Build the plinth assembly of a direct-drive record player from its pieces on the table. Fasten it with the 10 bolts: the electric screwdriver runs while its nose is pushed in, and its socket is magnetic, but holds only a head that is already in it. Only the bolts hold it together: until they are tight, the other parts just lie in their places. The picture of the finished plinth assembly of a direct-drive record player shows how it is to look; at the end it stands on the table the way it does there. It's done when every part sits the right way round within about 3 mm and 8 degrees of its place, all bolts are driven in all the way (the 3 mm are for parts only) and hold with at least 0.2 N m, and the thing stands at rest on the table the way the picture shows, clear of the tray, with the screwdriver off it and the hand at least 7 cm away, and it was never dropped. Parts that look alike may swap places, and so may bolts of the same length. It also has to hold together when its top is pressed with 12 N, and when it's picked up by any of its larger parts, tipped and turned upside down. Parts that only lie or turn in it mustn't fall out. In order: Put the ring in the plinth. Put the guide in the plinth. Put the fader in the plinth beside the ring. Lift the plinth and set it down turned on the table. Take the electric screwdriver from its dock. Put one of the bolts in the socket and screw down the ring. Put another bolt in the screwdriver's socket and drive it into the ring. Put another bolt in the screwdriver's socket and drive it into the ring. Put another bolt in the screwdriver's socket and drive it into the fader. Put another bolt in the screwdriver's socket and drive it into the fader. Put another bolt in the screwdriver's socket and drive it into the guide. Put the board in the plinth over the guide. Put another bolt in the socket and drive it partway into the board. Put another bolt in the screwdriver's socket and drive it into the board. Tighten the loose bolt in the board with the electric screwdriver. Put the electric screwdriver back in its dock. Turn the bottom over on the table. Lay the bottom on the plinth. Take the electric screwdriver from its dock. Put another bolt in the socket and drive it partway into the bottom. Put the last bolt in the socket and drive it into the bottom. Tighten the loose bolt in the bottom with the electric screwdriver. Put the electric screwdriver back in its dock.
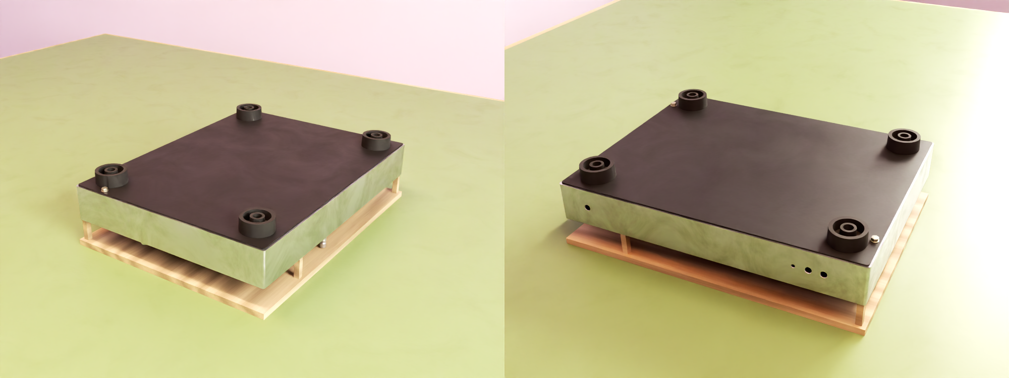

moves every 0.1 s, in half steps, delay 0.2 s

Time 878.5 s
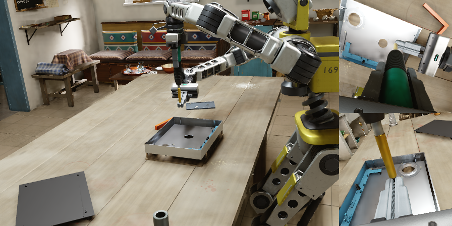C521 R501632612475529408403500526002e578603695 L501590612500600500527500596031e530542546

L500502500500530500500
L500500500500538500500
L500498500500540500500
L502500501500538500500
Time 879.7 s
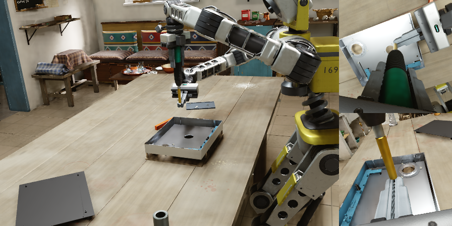C521 R501632612475529408403500526001e578603695 L501591612500600500585500553031e528545546

L500498500501538498500
L500498500501538498500
L502498501500538500500
L503498499500538500500e501496498
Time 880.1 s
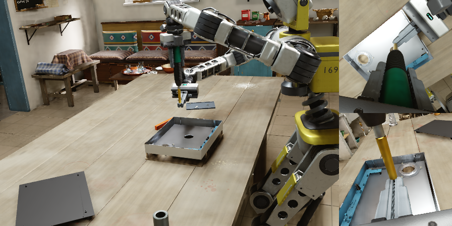C521 R501632612475529408403500526002e578603695 L501591612500600500598500522031e527546546

L503498499500538500500
R500500500 L501498498501538498500
L500500500501536498500
L500498500501522498500
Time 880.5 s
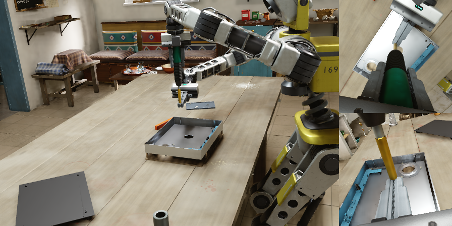C521 R501632612475529408403500526001e578603695 L501591612500600500600500493031e527546545

hold
L503498499
L503498499500500500500
hold
